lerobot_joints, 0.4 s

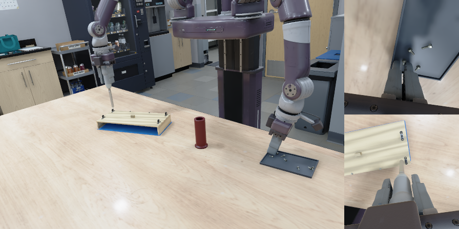R joints 11 34 53 58 1 35 -37, 491 -265 201, 1 1 -100, 43 -90 -1, 35. L joints 52 83 10 75 29 24 -158, 318 450 18, 5 -25 -97, 98 20 0, 8. Torso joints 857. Base. Camera 1031 804 487, -59 -70 -39, -73 67 -10
{"right_j1.pos": 10.5, "right_j2.pos": 34.1, "right_j3.pos": 52.9, "right_j4.pos": 57.5, "right_j5.pos": 1.0, "right_j6.pos": 34.9, "right_j7.pos": -36.7, "right_grip.pos": 38, "left_j1.pos": 52.4, "left_j2.pos": 83.5, "left_j3.pos": 10.2, "left_j4.pos": 74.9, "left_j5.pos": 29.1, "left_j6.pos": 23.9, "left_j7.pos": -158.4, "left_grip.pos": 9, "t1.pos": 857.0, "forward.pos": 0.0, "left.pos": 0.0, "turn_left.pos": 0.0}

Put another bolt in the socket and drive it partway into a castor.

{"right_j1.pos": 10.5, "right_j2.pos": 34.0, "right_j3.pos": 52.9, "right_j4.pos": 57.6, "right_j5.pos": 1.1, "right_j6.pos": 34.9, "right_j7.pos": -36.7, "right_grip.pos": 0, "left_j1.pos": 52.4, "left_j2.pos": 83.4, "left_j3.pos": 10.3, "left_j4.pos": 75.0, "left_j5.pos": 29.0, "left_j6.pos": 23.9, "left_j7.pos": -158.4, "left_grip.pos": 0, "t1.pos": 857.0, "forward.pos": 0.0, "left.pos": 0.1, "turn_left.pos": 0.0}
